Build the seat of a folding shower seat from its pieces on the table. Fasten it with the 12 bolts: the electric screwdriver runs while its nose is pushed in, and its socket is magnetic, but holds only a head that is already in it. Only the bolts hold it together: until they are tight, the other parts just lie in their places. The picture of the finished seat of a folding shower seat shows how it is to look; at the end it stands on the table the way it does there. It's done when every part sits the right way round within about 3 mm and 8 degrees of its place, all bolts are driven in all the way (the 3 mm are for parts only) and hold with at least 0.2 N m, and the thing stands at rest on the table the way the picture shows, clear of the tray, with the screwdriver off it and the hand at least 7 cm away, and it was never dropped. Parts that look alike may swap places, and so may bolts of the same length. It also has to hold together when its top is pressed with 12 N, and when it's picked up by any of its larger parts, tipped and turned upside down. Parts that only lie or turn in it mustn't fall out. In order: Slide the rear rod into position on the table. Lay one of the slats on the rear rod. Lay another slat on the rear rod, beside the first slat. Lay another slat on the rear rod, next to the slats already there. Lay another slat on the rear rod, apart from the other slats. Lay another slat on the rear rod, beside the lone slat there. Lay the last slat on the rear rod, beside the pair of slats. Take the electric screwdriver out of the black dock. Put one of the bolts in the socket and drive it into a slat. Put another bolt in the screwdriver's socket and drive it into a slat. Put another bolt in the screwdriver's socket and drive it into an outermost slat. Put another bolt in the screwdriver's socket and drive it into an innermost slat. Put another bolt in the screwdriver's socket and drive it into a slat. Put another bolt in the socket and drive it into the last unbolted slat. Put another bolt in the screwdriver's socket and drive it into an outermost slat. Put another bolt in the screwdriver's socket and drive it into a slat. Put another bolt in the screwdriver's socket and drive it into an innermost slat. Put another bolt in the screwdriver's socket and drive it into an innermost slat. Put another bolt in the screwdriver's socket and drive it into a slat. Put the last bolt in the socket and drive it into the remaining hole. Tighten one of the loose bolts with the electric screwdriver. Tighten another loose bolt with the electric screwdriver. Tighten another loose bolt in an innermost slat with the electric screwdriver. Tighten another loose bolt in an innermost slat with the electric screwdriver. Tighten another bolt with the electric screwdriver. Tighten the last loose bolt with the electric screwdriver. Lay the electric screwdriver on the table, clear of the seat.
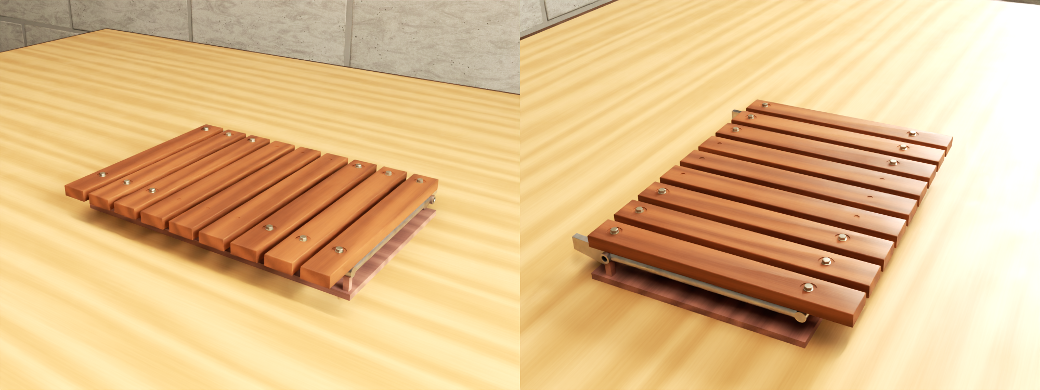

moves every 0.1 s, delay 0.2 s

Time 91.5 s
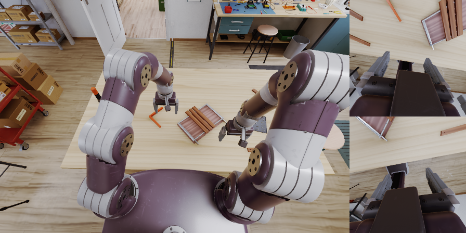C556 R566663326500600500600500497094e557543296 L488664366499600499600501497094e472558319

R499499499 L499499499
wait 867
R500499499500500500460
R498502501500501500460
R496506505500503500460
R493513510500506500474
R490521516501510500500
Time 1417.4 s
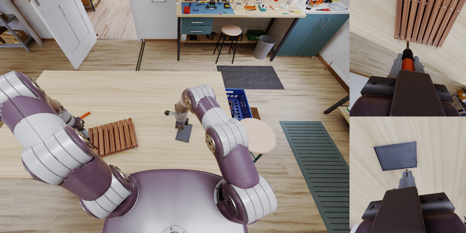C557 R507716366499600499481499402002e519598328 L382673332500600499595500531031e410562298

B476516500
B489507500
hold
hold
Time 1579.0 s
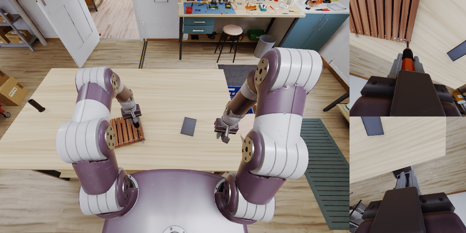C556 R557673333499600499599501486012e554550309 L442688364500600499595500531031e446574324

hold
hold
hold
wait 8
L500499499
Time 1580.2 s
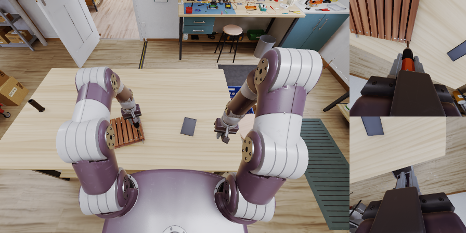C556 R557673333499600499599501486012e554550309 L442688364500600499595500531031e446574324

hold
L500501499
hold
L500498499
hold
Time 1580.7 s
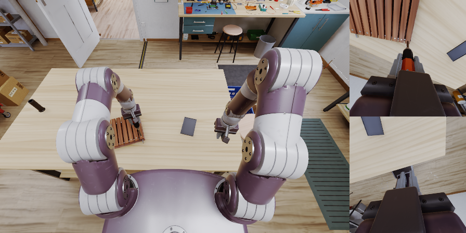C556 R557673333499600499599501486012e554550309 L442689364500600499595500531031e446574325

hold
hold
hold
hold
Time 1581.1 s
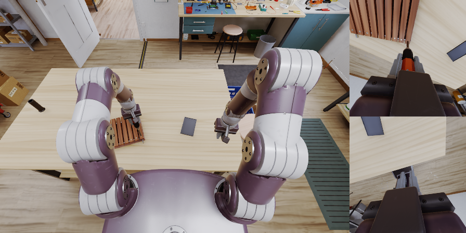C556 R557673333499600499599501486012e554550309 L442689364500600499595500531031e446574324

hold
hold
hold
hold
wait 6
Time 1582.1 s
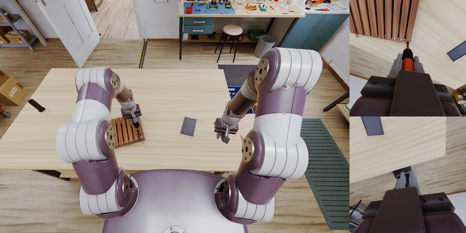C556 R557673333499600499599501486012e554550309 L442688364500600499595500531031e446574324

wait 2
L499498499
L499499499
hold
L501500498
hold
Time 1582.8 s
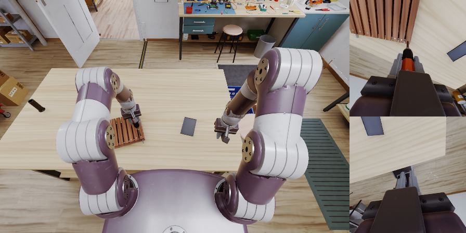C556 R557673333499600499599501486012e554550309 L441689364500600499595500531031e446574324

L500500499
L500500499
L500500499
L500501498
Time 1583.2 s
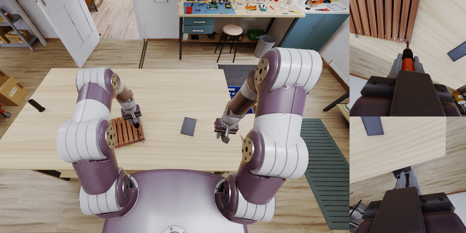C556 R557673333499600499599501486012e554550309 L441690364500600499595500531031e446575325

L501501498
L500500499
L500500499
L500501499
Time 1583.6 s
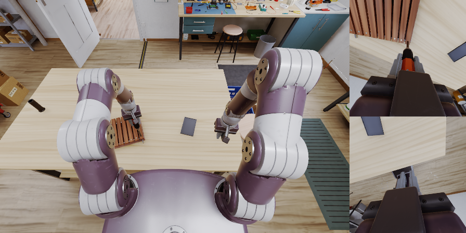C556 R557673333499600499599501486012e554550309 L442691364500600499595500531031e446576325

L500501498
L500498499
L500498499
hold
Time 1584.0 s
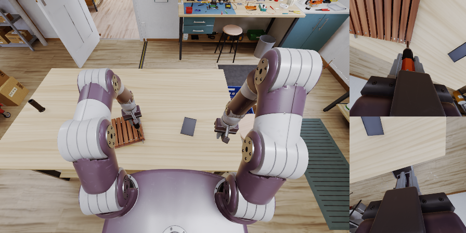C556 R557673333499600499599501486012e554550309 L441691364500600499595500531031e445576325

hold
hold
hold
hold
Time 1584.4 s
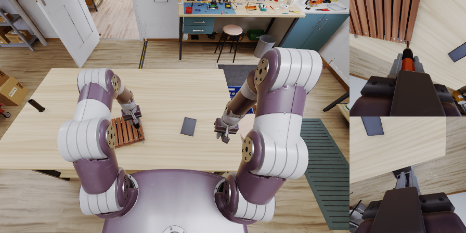C556 R557673333499600499599501486012e554550309 L442691364500600499595500531031e446576325

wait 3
L499499499
hold
L499499498
hold
L501499497
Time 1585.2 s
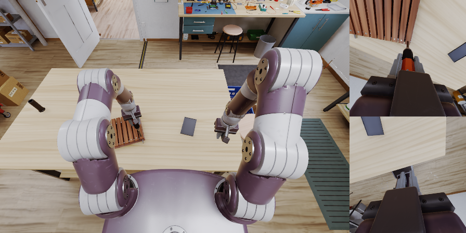C556 R557673333499600499599501486012e554550309 L441691364500600499595500531031e445576325

hold
L502499498
L502499499
L501499500499500500500
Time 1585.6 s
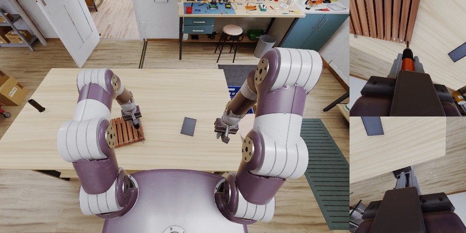C556 R557673333499600499599501486012e554550309 L441691363500600499595500531031e446576325

L500499501
L499499501
hold
L499499499
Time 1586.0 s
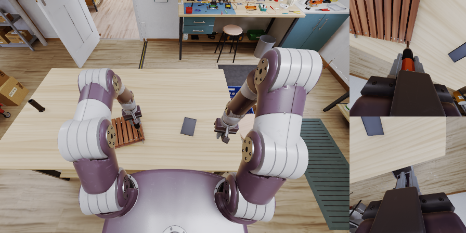C556 R557673333499600499599501486012e554550309 L442691364499600498595501531031e446576325

L499499498
L499499497
hold
L500499498
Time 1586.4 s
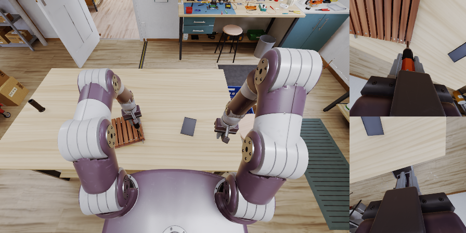C556 R557673333499600499599501486012e554550309 L441691364500600499595500531031e445576325

L500500499
hold
L500501498
L500502498
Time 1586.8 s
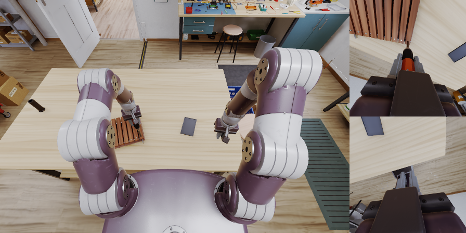C556 R557673333499600499599501486012e554550309 L441691364500600499595500531031e445576325

hold
hold
hold
L500502499
hold
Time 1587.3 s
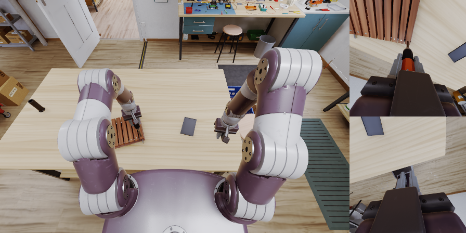C556 R557673333499600499599501486012e554550309 L441691364500600499595500531031e445576326

hold
hold
hold
hold
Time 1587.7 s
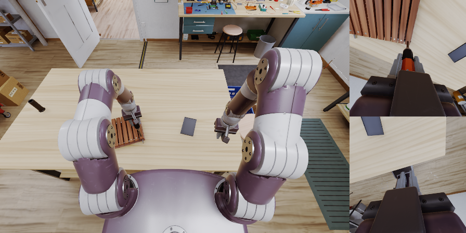C556 R557673333499600499599501486012e554550309 L441692364500600499595501531031e445577326

L500502499
hold
L500502498
hold
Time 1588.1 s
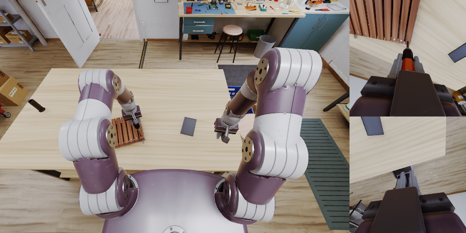C556 R557673333499600499599501486012e554550309 L441692364500600498595501531031e445577326

hold
hold
L500502499
hold
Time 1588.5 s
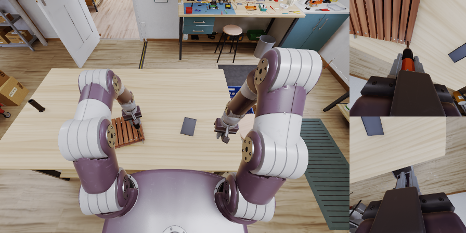C556 R557673333499600499599501486012e554550309 L441692364500600499595501531031e445577326

L500502498
hold
hold
hold
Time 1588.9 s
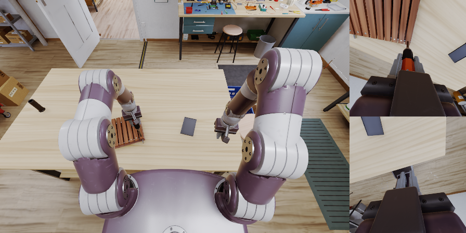C556 R557673333499600499599501486012e554550309 L441692364500600499595501531031e445577326

hold
hold
hold
hold
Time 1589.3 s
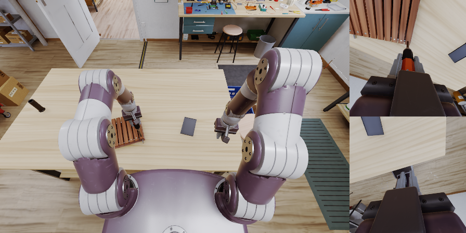C556 R557673333499600499599501486012e554550309 L441692364500600499595501531031e445577326

hold
hold
hold
L500502498
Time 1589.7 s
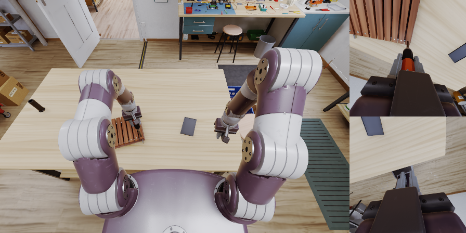C556 R557673333499600499599501486012e554550309 L441692364500600499595501531031e445577326

hold
L499502499
hold
hold
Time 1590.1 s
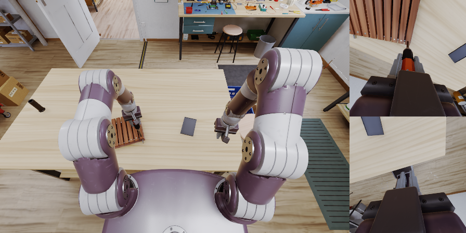C556 R557673333499600499599501486012e554550309 L441693364500600499595500531031e445577326

L500502498
hold
hold
L500502498
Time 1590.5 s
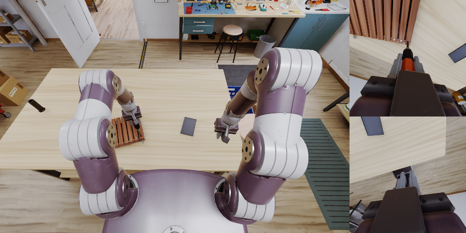C556 R557673333499600499599501486012e554550309 L441693364500600499595500531031e445577326

hold
hold
L499502499
hold
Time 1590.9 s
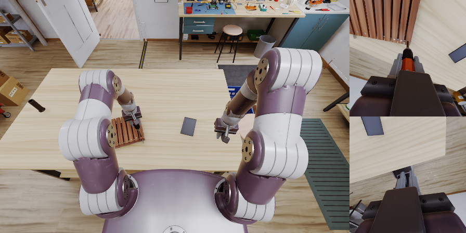C556 R557673333499600499599501486012e554550309 L441693364500600499595500531031e445577326

L500502498
L500502498
hold
L500502499
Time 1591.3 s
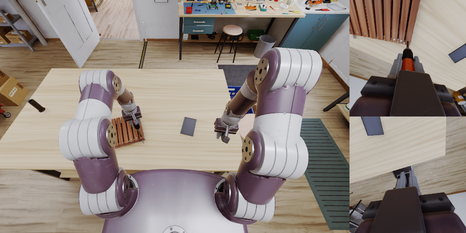C556 R557673333499600499599501486012e554550309 L441693364500600499595500531031e445578326

hold
hold
L500502498
hold
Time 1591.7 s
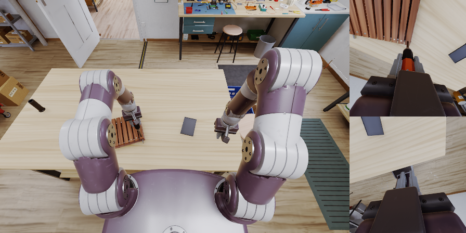C556 R557673333499600499599501486012e554550309 L441693364500600498595501531031e445578326

hold
hold
hold
hold
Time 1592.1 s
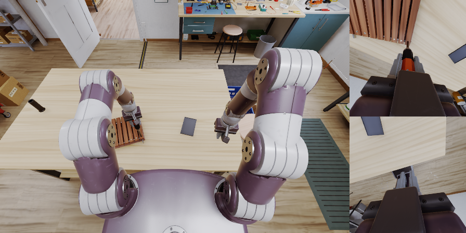C556 R557673333499600499599501486012e554550309 L441693364500600499595501531031e445578326

hold
hold
hold
hold
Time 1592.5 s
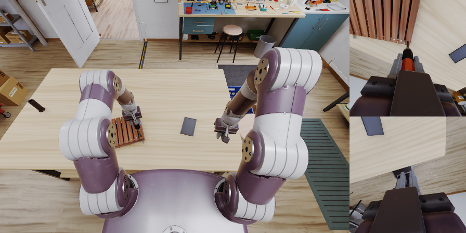C556 R557673333499600499599501486012e554550309 L441693364500600499595501531031e445578326

hold
hold
hold
hold
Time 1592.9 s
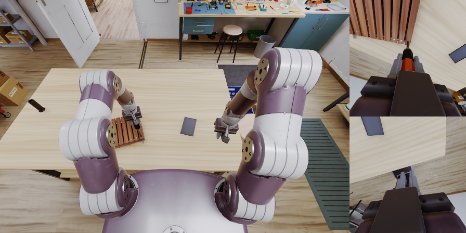C556 R557673333499600499599501486012e554550309 L441693364500600499595501531031e445578326

hold
hold
hold
hold
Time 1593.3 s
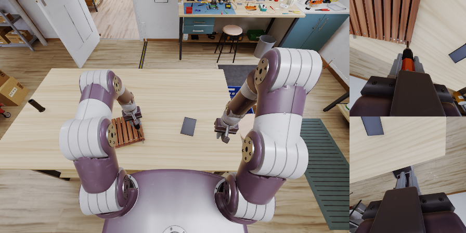C556 R557673333499600499599501486012e554550309 L441693364500600499595501531031e445578326

hold
hold
hold
L500501499
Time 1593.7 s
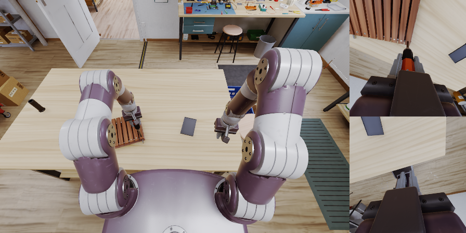C556 R557673333499600499599501486012e554550309 L441693364500600499595501531031e445578326

L500500499
L500498498
L500497498
L500496499
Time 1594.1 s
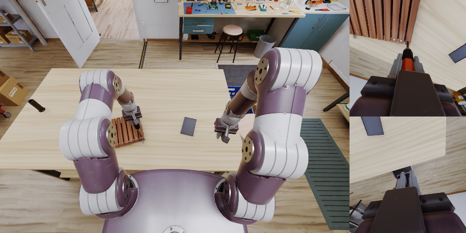C556 R557673333499600499599501486012e554550309 L441693364500600499595501531031e445577326

L500493499
L500488499
L501485499
L501486499
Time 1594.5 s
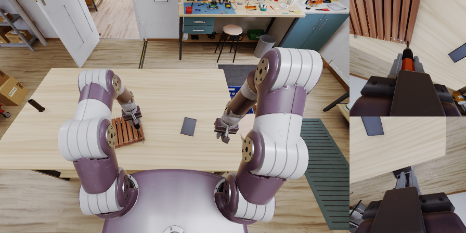C556 R557673333499600499599501486012e554550308 L442691364500600498595501531031e446575325

L500488499
L500492499
hold
hold
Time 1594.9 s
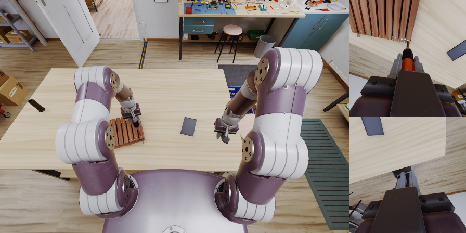C556 R557673333499600499599501486012e554550309 L442686364500600498595501531031e446572323

hold
hold
hold
hold
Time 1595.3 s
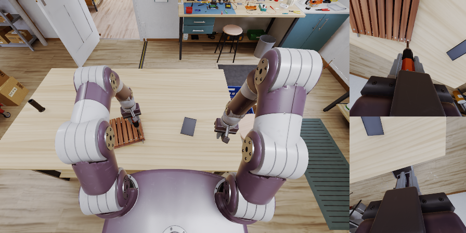C556 R557673333499600499599501486012e554550309 L442686364500600498595501531031e446572323

hold
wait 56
L500497499
L500494499
L500491499
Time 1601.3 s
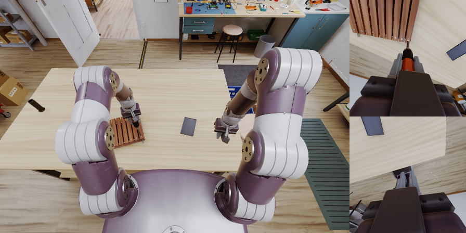C556 R557673333499600499599501486012e554550309 L442686364500600498595501531031e446572323

L500488498
L501486498
L501484499
L500485499
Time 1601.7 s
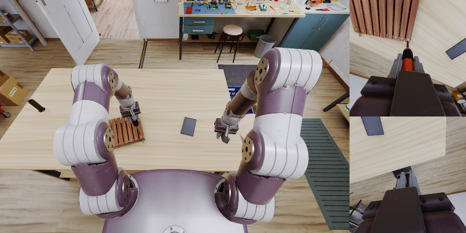C556 R557673333499600499599501486012e554550309 L442682364500600498595501531031e446569321

L499488499
L499492498
L500496498
hold
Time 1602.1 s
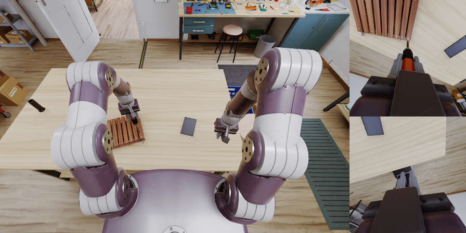C556 R557673333499600499599501486012e554550309 L441677364500600498595501531031e446566320

hold
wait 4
B505505500
B515516500
B524526500
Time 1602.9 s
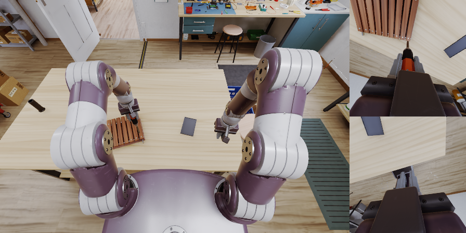C556 R557673333499600499599501486012e554550309 L441677364500600498595501531031e446566320

B529530500
B528529500
B520521500
B509509500
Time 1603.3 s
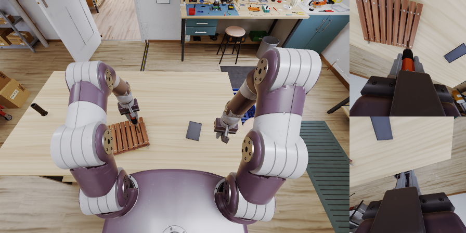C556 R557673333500600499599500486012e555550308 L442678363500600498595500531031e447566319

L507493492
hold
hold
hold
